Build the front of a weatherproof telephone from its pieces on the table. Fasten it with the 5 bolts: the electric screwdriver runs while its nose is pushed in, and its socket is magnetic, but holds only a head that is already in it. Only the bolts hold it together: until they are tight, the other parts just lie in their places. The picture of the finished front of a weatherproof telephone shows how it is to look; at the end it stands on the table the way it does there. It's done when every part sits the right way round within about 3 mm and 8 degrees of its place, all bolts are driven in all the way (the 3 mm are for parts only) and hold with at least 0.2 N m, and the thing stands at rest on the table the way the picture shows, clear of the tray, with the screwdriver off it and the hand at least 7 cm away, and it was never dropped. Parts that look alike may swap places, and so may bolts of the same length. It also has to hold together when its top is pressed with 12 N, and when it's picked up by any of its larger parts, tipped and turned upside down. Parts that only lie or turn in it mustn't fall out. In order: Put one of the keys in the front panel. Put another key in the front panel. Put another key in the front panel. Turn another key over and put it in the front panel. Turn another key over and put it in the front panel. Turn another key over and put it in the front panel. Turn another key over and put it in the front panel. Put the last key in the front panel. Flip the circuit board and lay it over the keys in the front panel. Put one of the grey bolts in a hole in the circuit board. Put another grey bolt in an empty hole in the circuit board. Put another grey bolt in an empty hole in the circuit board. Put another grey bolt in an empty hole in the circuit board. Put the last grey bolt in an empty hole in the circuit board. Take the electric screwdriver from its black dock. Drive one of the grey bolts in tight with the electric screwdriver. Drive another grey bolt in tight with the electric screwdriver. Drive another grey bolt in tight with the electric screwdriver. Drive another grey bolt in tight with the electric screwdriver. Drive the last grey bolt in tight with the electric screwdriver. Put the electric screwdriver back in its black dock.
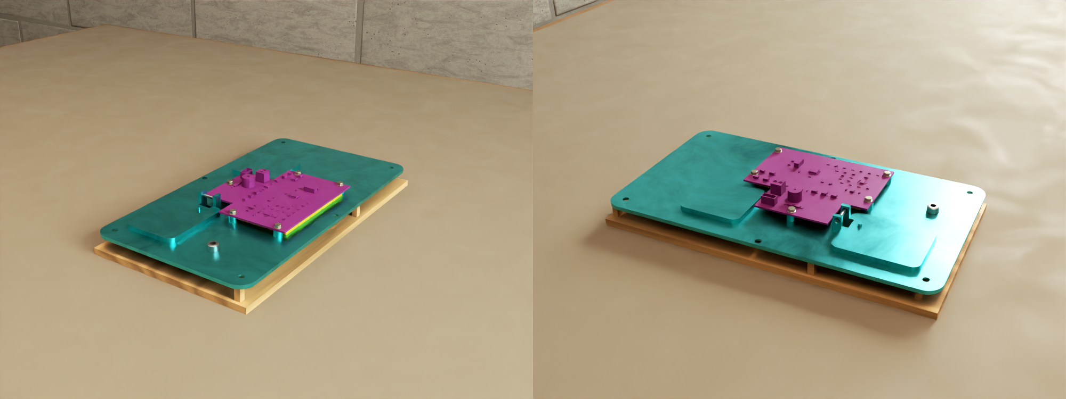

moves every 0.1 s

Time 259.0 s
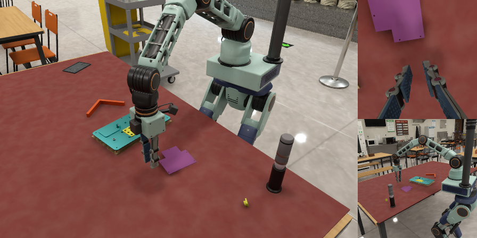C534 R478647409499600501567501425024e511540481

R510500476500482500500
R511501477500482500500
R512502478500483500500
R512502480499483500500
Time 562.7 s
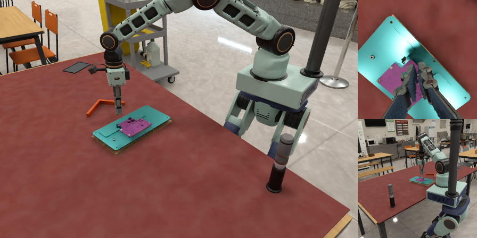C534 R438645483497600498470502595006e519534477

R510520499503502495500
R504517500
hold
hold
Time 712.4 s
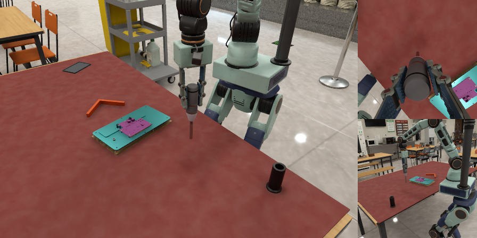C534 R511604429501600501407501464036e557501496

R546496480500489500500
R547497479500489499500
R547496478500489499500
R548495477500489499500
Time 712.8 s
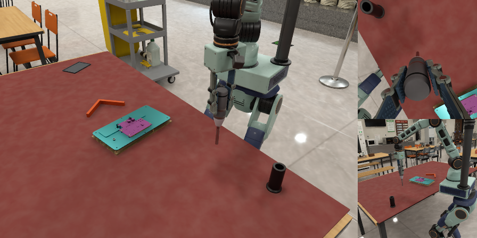C534 R532603419501600501414502448036e563501495

R549494476499489499500
R547494477499489500500
R546493477500489500500
R546493477500489499500
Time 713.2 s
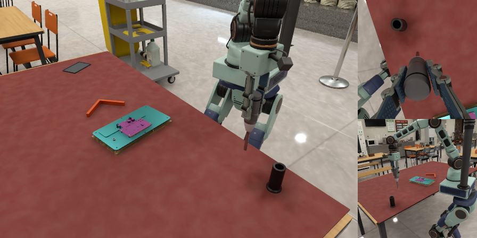C534 R552600409501600501424502435036e569503492

R546494476500489499500
R544495477499489500500
R541497478499489500500
R530503484499492499500
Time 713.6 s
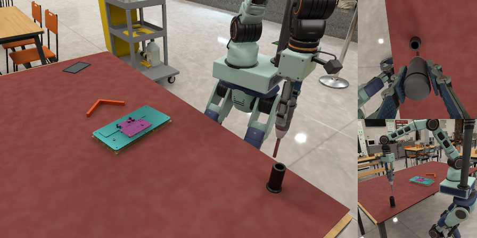C534 R571599399501600501436502423036e574507486

R517511491500496499500
R505511497
R501505499
hold
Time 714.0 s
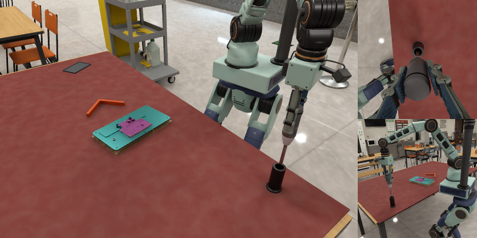C534 R574603397502600501438502422036e576509483

hold
hold
hold
hold
hold
R500498500500499500500
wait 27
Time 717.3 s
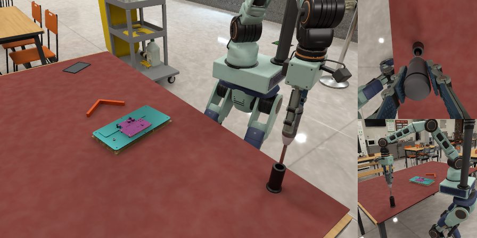C534 R574603397502600501438502421036e576509483

R500505500
R499514500
R500522500
R500525501
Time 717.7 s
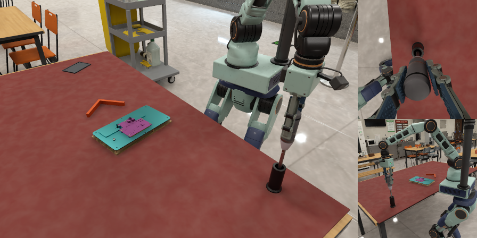C534 R574609397502600502438502421036e576510481

R500526501
R499527500
R499524499
R501520500
